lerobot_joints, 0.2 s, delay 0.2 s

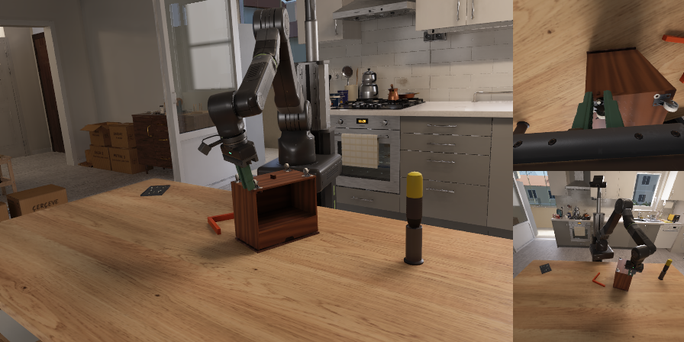R joints -11 51 66 8 76 -140, 607 76 197, -23 10 -97, -52 -85 4, 14. Torso joints 495. Base. Camera 1608 632 503, -86 -45 -23, -45 89 -7
{"j1.pos": -11.3, "j2.pos": 50.6, "j3.pos": 65.7, "j4.pos": 8.0, "j5.pos": 76.4, "j6.pos": -139.9, "grip.pos": 13, "t1.pos": 495.0, "forward.pos": 0.0, "left.pos": 0.0, "turn_left.pos": 0.0}

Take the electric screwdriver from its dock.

{"j1.pos": -11.1, "j2.pos": 50.6, "j3.pos": 64.7, "j4.pos": 8.0, "j5.pos": 77.3, "j6.pos": -140.0, "grip.pos": 13, "t1.pos": 495.0, "forward.pos": 0.0, "left.pos": 0.1, "turn_left.pos": 0.0}
